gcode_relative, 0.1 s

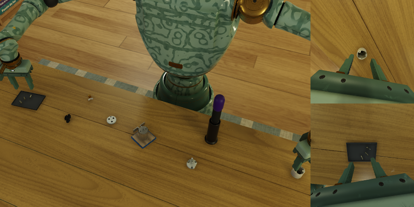R 461 -528 77, 0 0 -100, 33 -94 0, 50. L 425 528 75, 0 0 -100, 70 -72 0, 50. Base. Camera 1075 285 989, -60 -25 -76, -37 93 -1

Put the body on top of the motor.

T2 G91 G1 X-0.6 Y0.6 Z-3.9 A0.1 B0.0 C3.2 S49.9
